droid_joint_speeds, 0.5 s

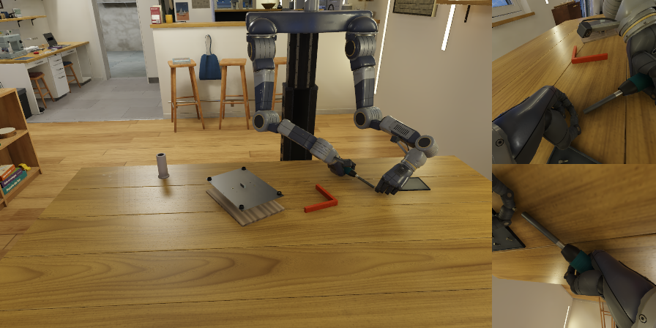R joints -12 23 -30 59 -116 85 -93, 303 158 42, -58 81 -2, -5 -6 -100, 0, tips 35 64 103, 20 38 68, 6 36 68, -9 32 65, -22 30 62. L joints 19 26 5 56 41 -91 -67, 466 215 -4, -29 -27 -92, -66 75 -1, 0, tips 18 -40 106, 19 -52 108, 7 -45 63, -10 -43 56, -22 -42 51. Torso joints 620. Base. Camera 1568 -333 677, -90 3 -44, 4 100 -2

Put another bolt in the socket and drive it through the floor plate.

[-0.04, 0.06, 0.00, -0.07, 0.03, -0.02, 0.00, 1.00, 0.000, 0.000, 0.000, 0.000, 0.000, 0.000, -0.002, 0.000, 0.000, -0.001, 0.000, -0.002, 0.000, 0.000, 0.000, 0.00, 0.00, 0.00, 0.00, 0.00, 0.00, 0.00, 1.00, 0.000, 0.000, 0.000, 0.000, 0.000, 0.000, 0.000, 0.000, 0.000, 0.000, 0.000, 0.000, 0.000, 0.000, 0.000, 0.000, 0.000, 0.000, 0.000]
